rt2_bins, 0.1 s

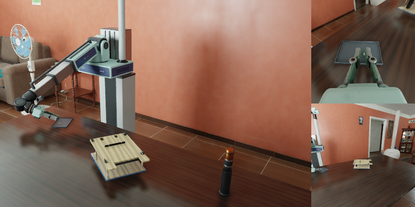R 639 180 45, -52 77 -37, 82 57 4, 11. Base. Camera 1741 1653 792, -79 -51 -35, -55 83 3

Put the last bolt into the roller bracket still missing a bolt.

0 128 128 127 129 129 127 227 128 128 128
